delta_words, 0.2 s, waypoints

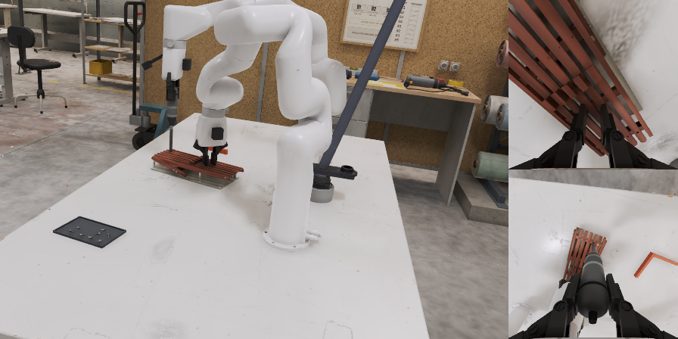R -246 329 1572, 1 100 -1, 11 1 99, 35. L -98 520 1482, -1 100 1, 88 0 48, 20. Camera 593, 4 35 94, 99 -10 0

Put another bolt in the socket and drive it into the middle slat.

R up 5 tipaway 0 close 15 L right 1 down 1 near 4 tipaway 0
